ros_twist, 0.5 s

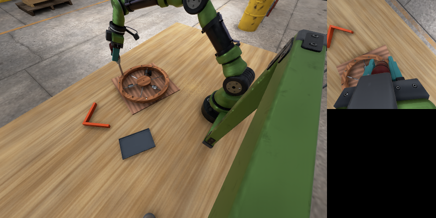R 585 144 167, 23 34 -91, 85 -53 1, 39. Camera 23 444 534, 34 -44 -83, -79 -61 0

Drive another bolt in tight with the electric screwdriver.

twist: {linear: {x: -0.003, y: 0.003, z: 0.062}, angular: {x: 0.00, y: 0.00, z: 0.00}}
gripper: {position: 0.029}
